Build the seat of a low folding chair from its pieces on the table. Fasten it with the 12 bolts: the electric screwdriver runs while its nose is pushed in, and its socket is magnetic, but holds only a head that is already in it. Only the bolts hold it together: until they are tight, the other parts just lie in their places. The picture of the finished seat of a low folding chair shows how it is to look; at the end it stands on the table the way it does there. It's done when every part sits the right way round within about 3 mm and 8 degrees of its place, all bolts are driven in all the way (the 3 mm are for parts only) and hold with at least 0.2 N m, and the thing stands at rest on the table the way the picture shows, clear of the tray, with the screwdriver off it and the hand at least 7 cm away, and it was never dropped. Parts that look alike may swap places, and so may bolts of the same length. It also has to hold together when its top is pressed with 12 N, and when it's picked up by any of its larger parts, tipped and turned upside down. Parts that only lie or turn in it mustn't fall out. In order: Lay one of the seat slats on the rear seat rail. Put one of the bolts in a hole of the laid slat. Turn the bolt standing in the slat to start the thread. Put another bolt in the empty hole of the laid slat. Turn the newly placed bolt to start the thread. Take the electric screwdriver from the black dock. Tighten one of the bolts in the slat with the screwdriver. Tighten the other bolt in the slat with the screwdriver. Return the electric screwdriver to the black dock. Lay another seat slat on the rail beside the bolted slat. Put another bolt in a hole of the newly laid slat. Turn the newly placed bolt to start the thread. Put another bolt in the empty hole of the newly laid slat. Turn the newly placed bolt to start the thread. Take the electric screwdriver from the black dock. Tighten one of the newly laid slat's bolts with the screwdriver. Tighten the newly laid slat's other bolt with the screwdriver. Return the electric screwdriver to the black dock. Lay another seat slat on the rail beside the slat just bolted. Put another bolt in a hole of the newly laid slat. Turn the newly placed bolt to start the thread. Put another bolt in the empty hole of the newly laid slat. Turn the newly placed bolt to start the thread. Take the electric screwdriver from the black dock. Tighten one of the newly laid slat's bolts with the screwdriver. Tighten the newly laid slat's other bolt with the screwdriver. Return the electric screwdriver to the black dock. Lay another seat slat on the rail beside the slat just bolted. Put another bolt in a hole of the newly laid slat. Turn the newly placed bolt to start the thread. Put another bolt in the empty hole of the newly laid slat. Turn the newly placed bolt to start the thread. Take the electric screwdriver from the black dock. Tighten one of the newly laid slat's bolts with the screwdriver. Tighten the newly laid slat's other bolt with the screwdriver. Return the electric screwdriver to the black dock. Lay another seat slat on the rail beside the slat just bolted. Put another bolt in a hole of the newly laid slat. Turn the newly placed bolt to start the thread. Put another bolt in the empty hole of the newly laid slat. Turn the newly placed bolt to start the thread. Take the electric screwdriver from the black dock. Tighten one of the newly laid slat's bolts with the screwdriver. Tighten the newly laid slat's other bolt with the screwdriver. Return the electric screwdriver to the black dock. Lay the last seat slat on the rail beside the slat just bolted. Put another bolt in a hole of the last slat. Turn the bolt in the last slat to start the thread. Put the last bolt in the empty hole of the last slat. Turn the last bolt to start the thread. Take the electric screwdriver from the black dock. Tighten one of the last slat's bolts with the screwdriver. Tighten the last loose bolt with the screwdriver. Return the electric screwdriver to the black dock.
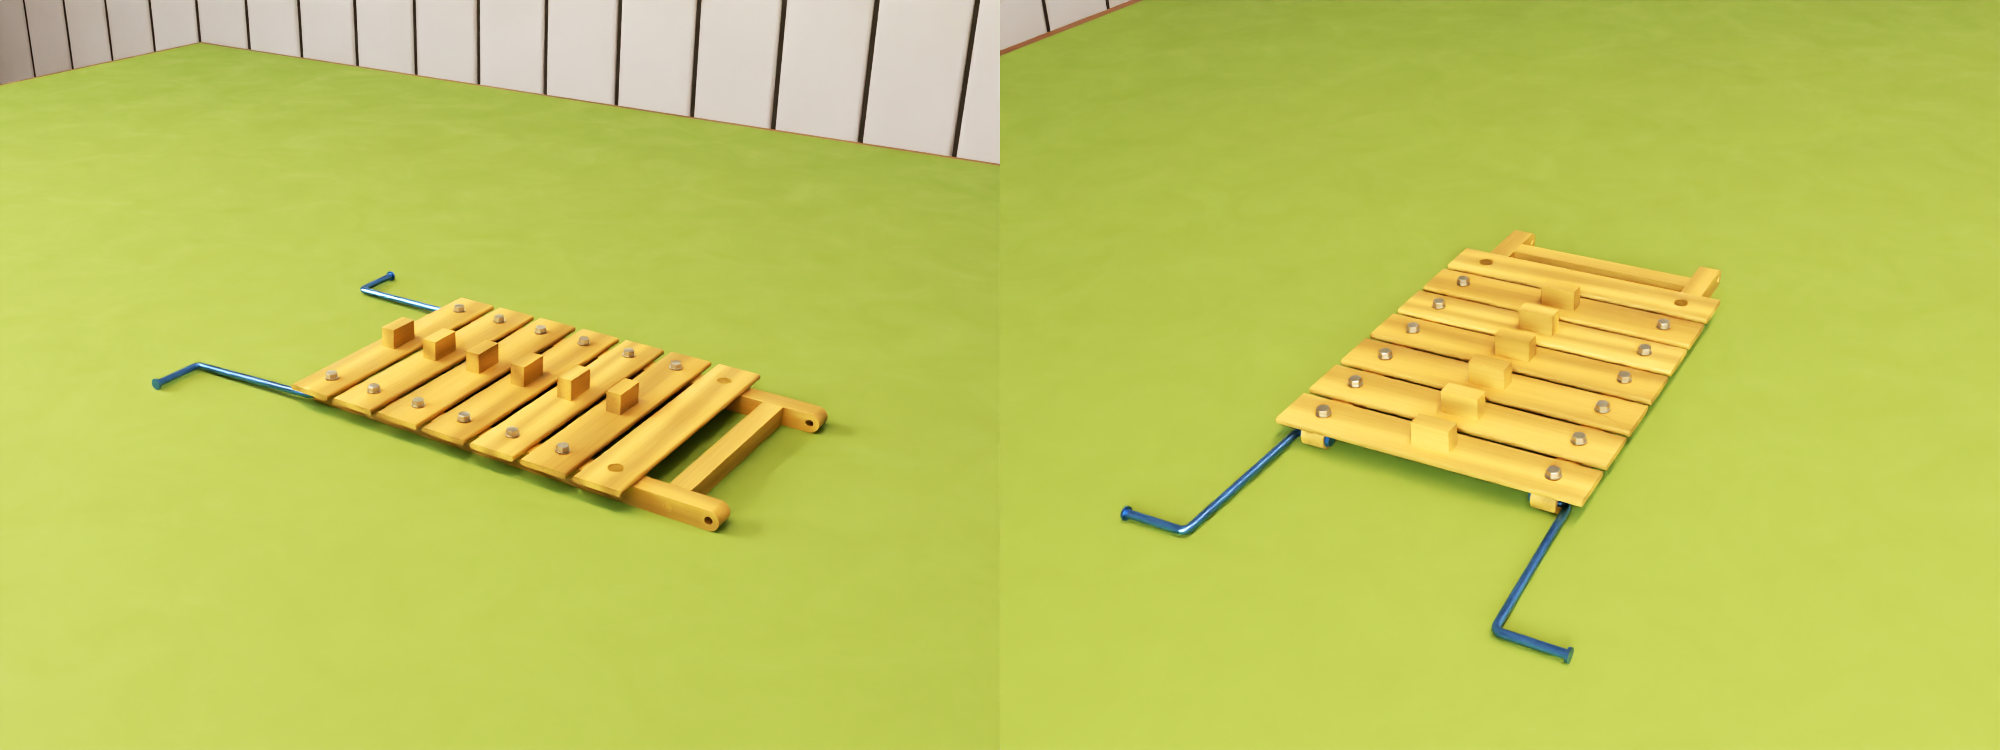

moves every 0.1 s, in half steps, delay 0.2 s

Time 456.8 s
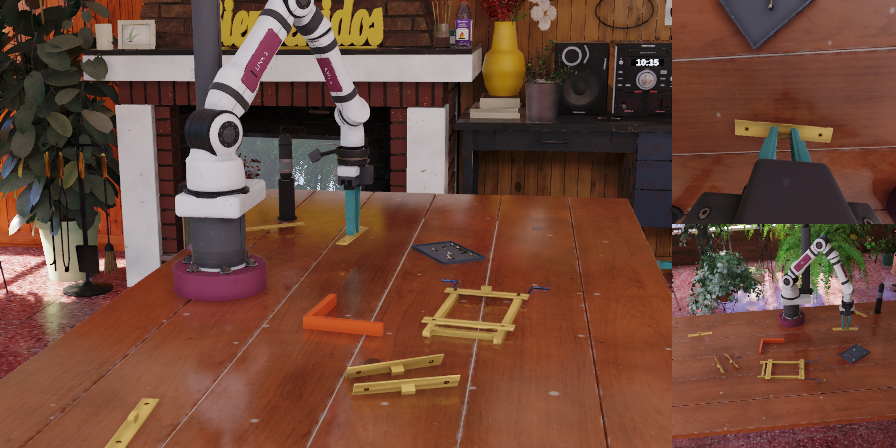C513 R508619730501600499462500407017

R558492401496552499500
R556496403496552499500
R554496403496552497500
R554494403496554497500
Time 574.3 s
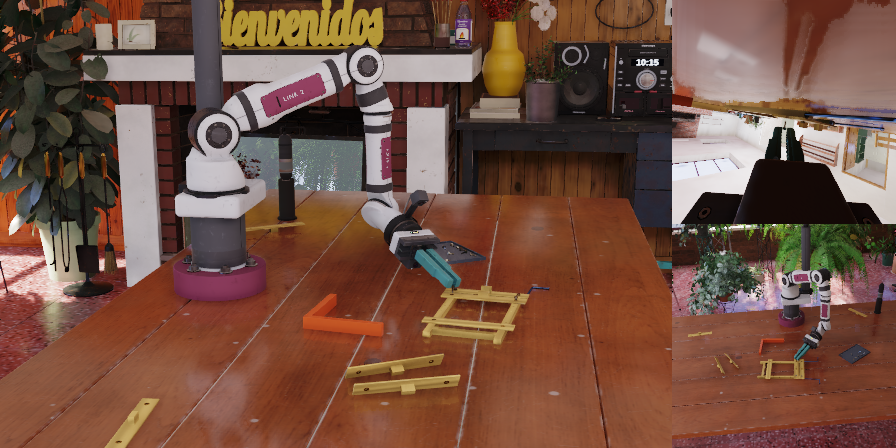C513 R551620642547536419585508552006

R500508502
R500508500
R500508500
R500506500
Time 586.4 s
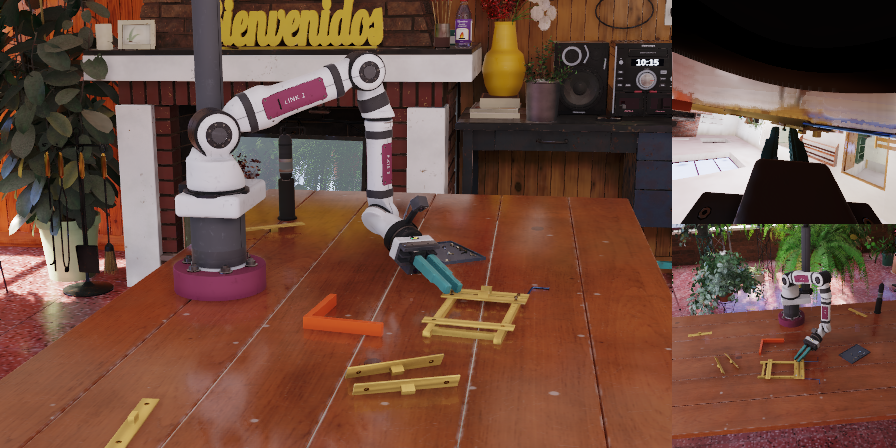C513 R551622642547536419585508552013

R500486498507498505500
R500488498516496513507
R502492498528492524500
R501500496540490532500
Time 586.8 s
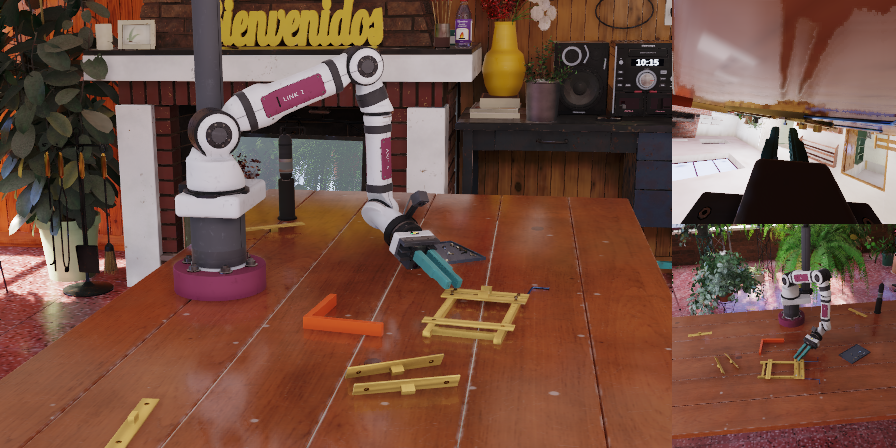C513 R551620642546540421584508553013

R498506498551488541500
R496508499556488546500
R497506504553488541500
R499502506546488534500
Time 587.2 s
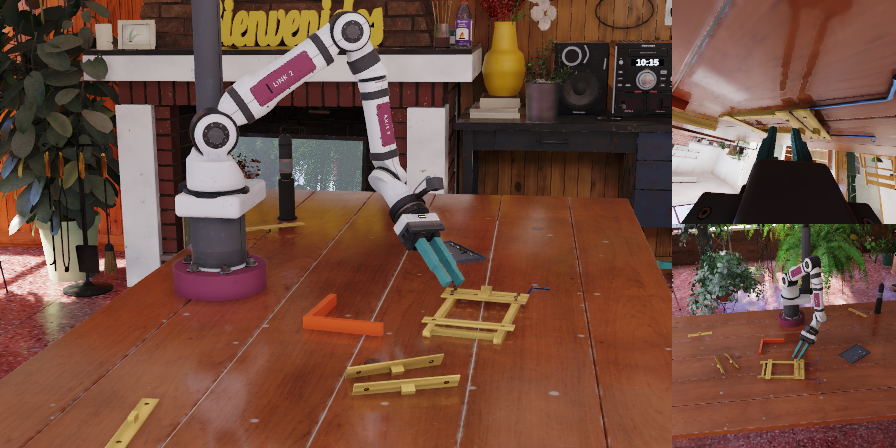C513 R551620641537572442577511563020

R499500504539488528500
R500500502534490525500
R500502502532492525500
R497502504532492525500
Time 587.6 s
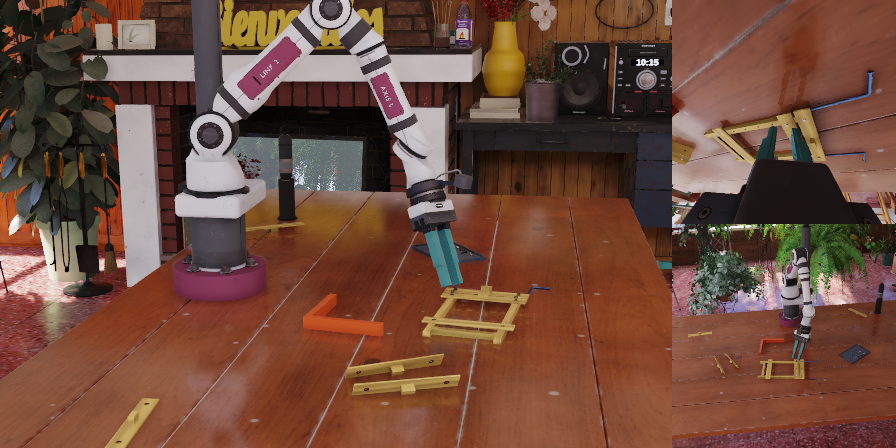C513 R551621641520594471569507572020

R497502505532492523500
R497506505529492520500
R497510505520494514500
R499512504511496508500
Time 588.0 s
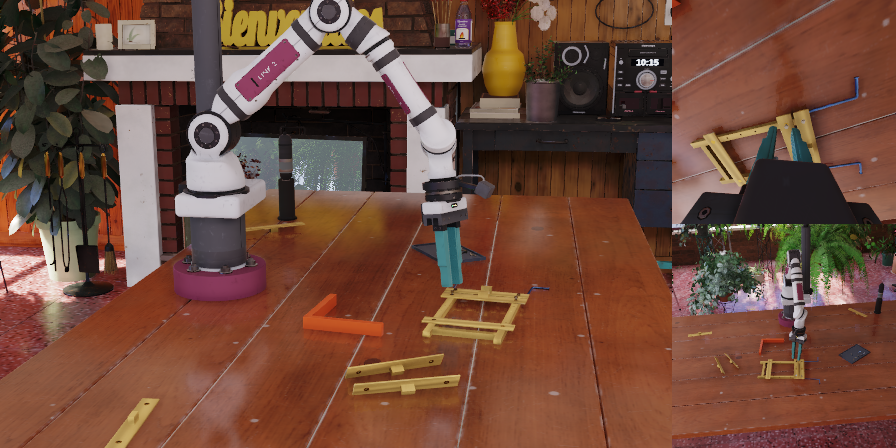C513 R551621642506599491565503576020

R500512500505498505500
R500510498
R500508500
R500506500
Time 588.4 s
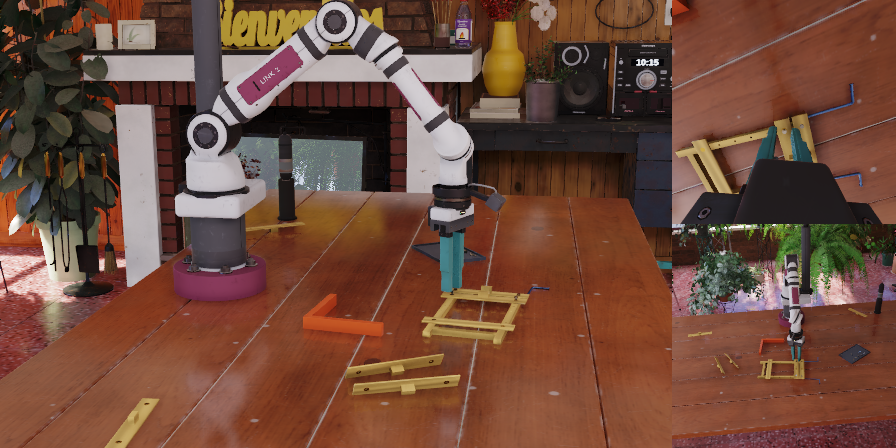C513 R551624642499600501563500578020

hold
hold
hold
hold
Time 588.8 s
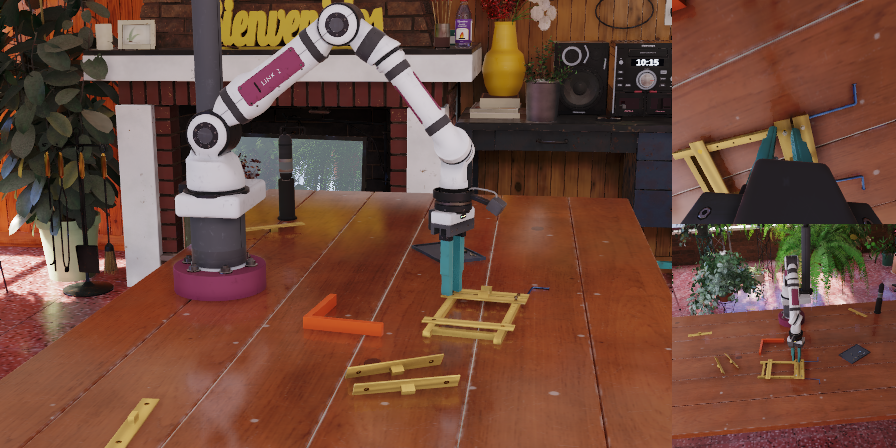C513 R551625642499600502563500578020

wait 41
R502500500
R502500500500500500493
R502500500
R502500500500500500494
R500500500500500500495
R500500500500500500497
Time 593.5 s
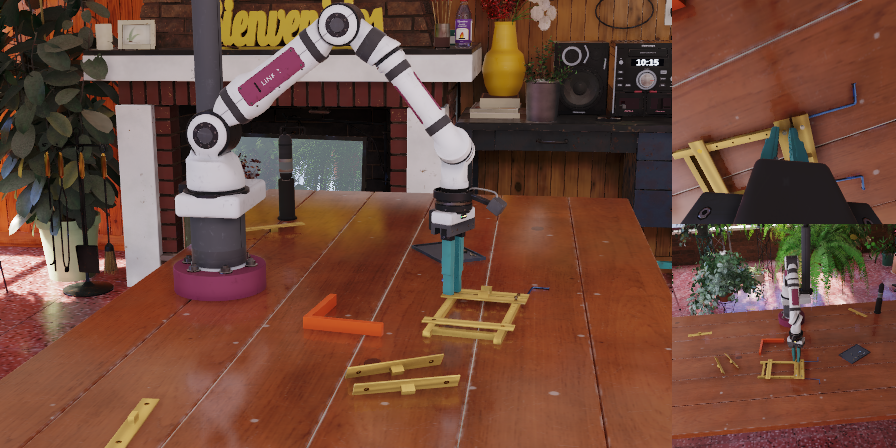C513 R551625642499600502563500578010

R500500500500500500497
hold
hold
R500500500500502500500
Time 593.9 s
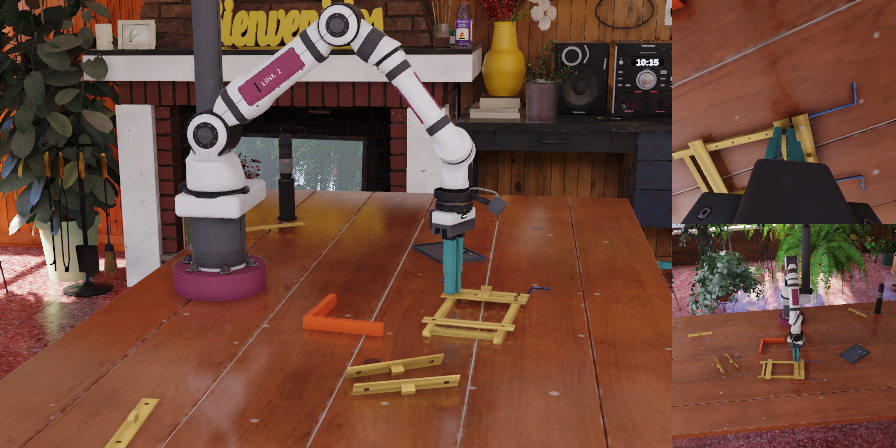C513 R551625642499600501563500578006

R500500500500536498500
R500502500500582498500
R500502500500606500500
R500502500500612500500
R500502500500612500500
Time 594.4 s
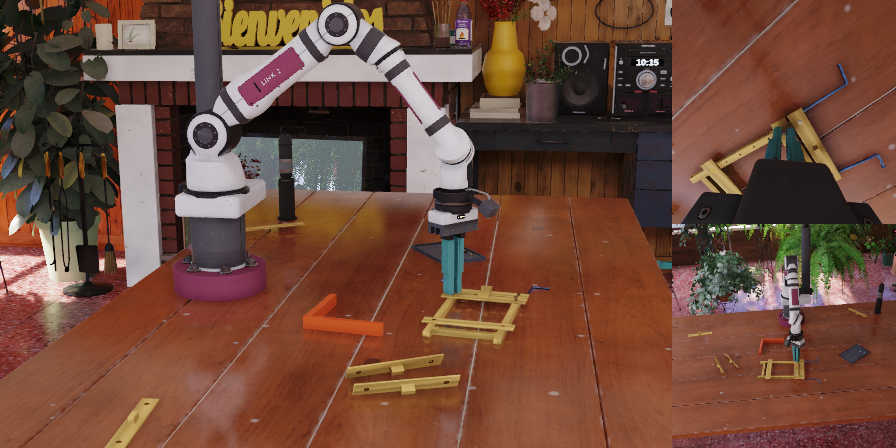C513 R551625642500600502592499539006

R500502500500614500500
R500502500498612500500
R500502500498612500500
R500502500500612500500
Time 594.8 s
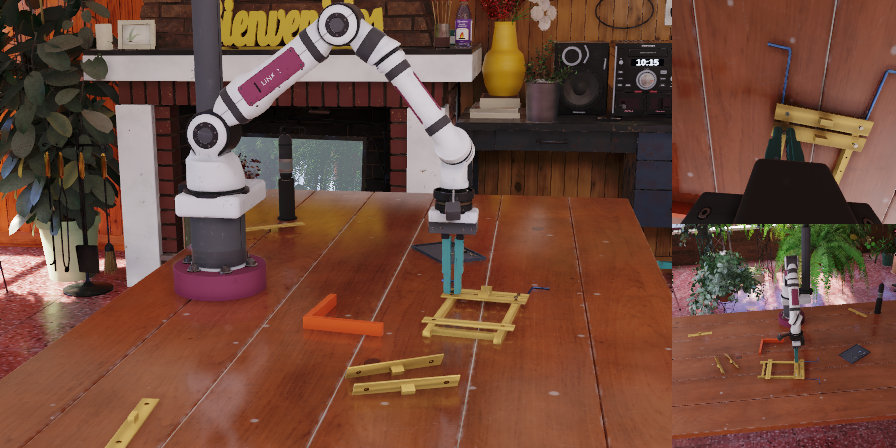C513 R550625641502600501591499458006

R500502500500612498500
R500502500500612498500
R500502500500612500500
R500502500500612500500
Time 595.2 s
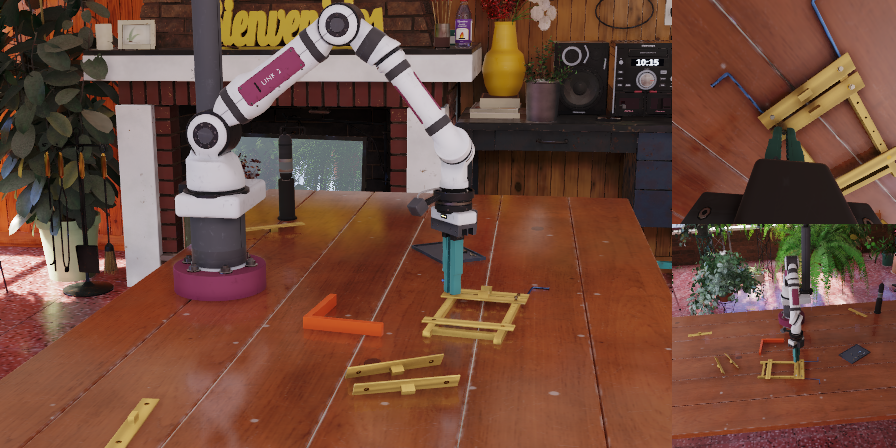C513 R549625641502600499530498405006

R500502500500610500500
R500502500500576500500
hold
hold
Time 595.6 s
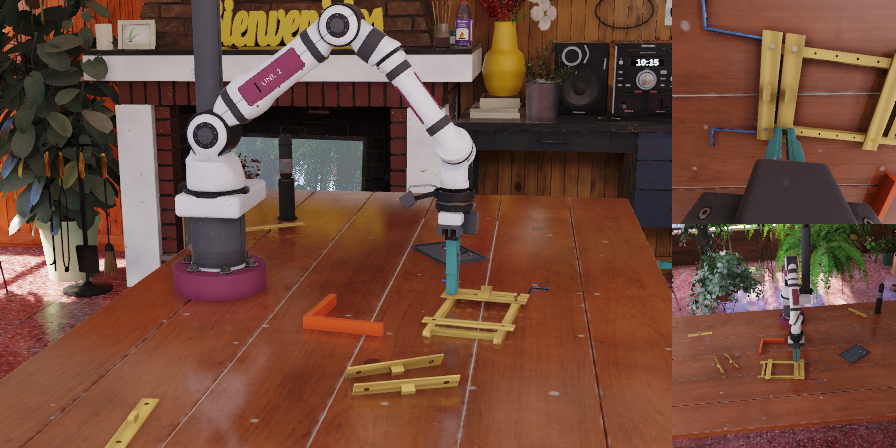C513 R548625642500600498459498409006

R500502500500500500500
hold
hold
hold
hold
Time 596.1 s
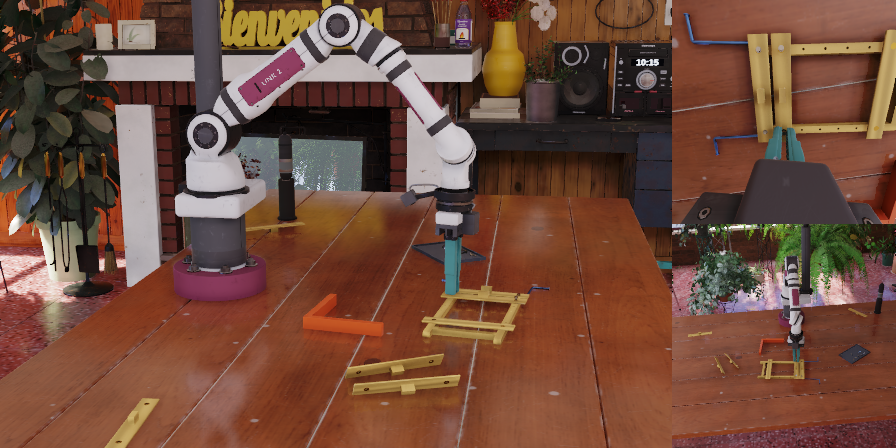C513 R548625642500600498456498410006

R500502500500528498500
R500502500498572498500
R500502500498600500500
R500502500498610500500
R500502500498614498500
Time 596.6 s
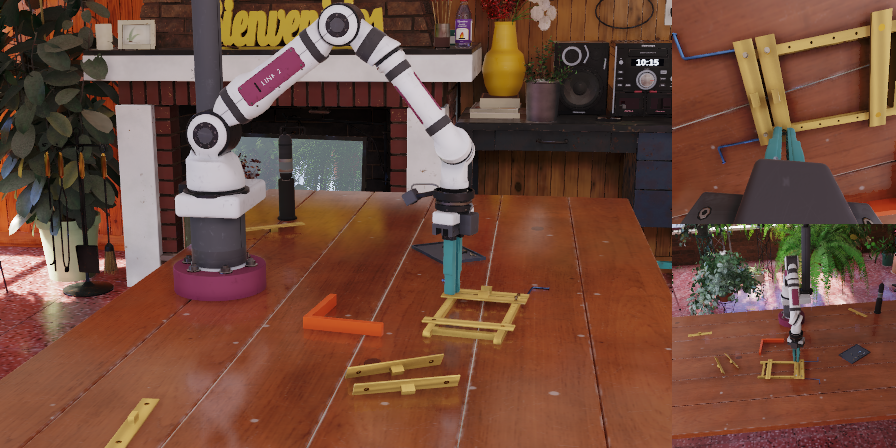C513 R548625643500600497429498430006

R500502500498614498500
R500502498500612498500
R500502498500612498500
R500502498498612498500
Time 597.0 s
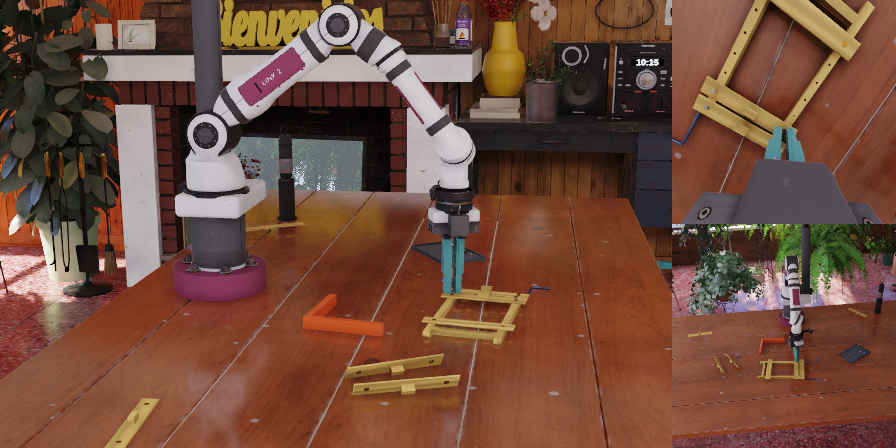C513 R549625644498600496400498496006

R500502500498612500500
R500502500498612500500
R500502500498612498500
R500502500498612498500
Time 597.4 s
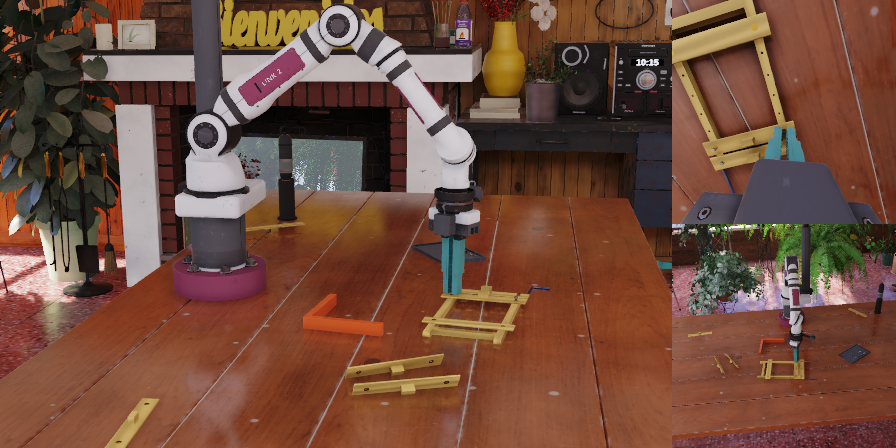C513 R550625644496600498437499577006

R498502500498612500508
R498502500498584500500
R498502500498538500500
R500500500500508500500
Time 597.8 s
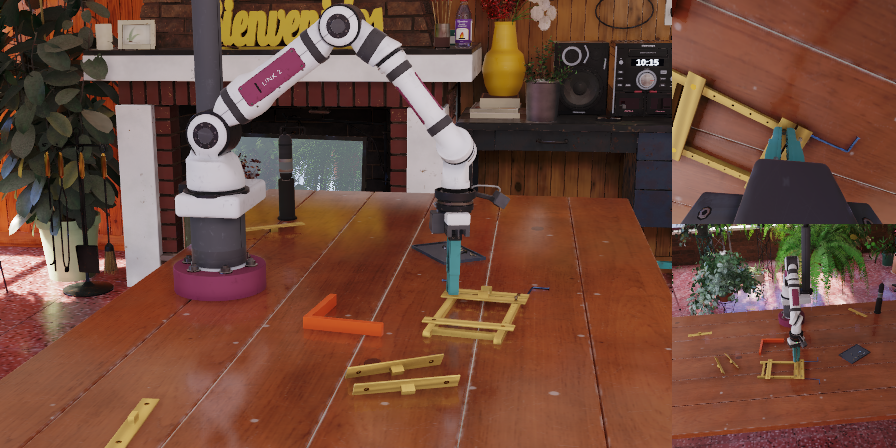C513 R551625643497600500504500600006

hold
R500498500500472500500
R500498500500428500500
R500498500502398500500
